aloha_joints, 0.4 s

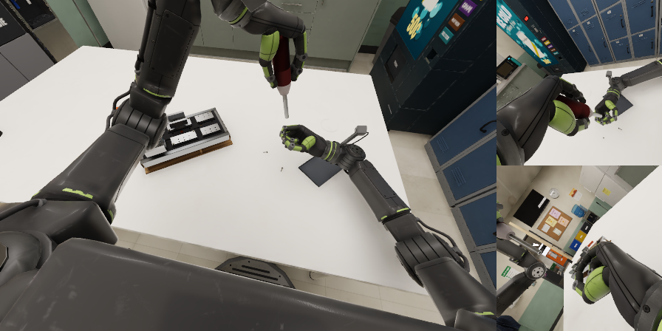R joints 36 24 -42 71 141 -62 -4, 470 -4 142, -57 81 16, 82 57 4, 0, tips 18 41 106, 19 53 107, 6 45 63, -10 43 56, -22 42 51. L joints 71 17 -30 105 68 -99 17, 467 16 338, 3 -20 -98, -63 76 -18, 26, tips 14 -21 124, 24 -62 125, 6 -64 125, -10 -43 57, -22 -42 51. Torso joints 356. Base. Head 12 56. Camera 93 14 552, 55 12 -83, 21 -98 0
[1.239, 0.288, -0.526, 1.837, 1.182, -1.729, 0.301, 0.28, 0.014, -0.021, 0.124, 0.024, -0.062, 0.125, 0.006, -0.064, 0.125, -0.010, -0.043, 0.057, -0.022, -0.042, 0.051, 0.624, 0.421, -0.738, 1.238, 2.462, -1.083, -0.070, 0.00, 0.018, 0.041, 0.106, 0.019, 0.053, 0.107, 0.006, 0.045, 0.063, -0.010, 0.043, 0.056, -0.022, 0.042, 0.051, 0.356, 0.000, 0.000, 0.000, 0.207, 0.971]

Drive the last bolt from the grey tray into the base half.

[1.243, 0.286, -0.527, 1.832, 1.181, -1.729, 0.300, 0.12, 0.015, -0.034, 0.121, 0.022, -0.054, 0.123, 0.005, -0.058, 0.122, -0.010, -0.043, 0.056, -0.021, -0.042, 0.051, 0.624, 0.425, -0.746, 1.256, 2.463, -1.065, -0.016, 0.00, 0.019, 0.046, 0.102, 0.019, 0.050, 0.106, 0.006, 0.045, 0.063, -0.010, 0.043, 0.056, -0.021, 0.042, 0.052, 0.356, 0.000, 0.000, 0.000, 0.207, 0.971]
